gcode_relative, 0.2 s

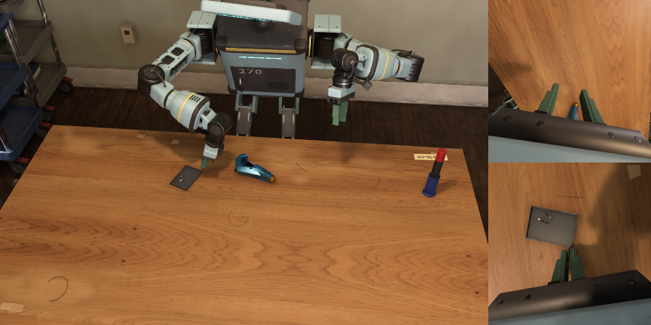R 502 -187 814, -1 -36 -93, -100 -4 3, 6. L 467 300 1032, 35 1 -94, 81 -50 30, 40. Base. Camera 1875 181 2157, -72 -11 -69, -12 99 -3

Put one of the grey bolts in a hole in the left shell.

T1 G91 G1 X-10.0 Y26.3 Z8.2 A16.2 B0.9 C0.6 S0.0
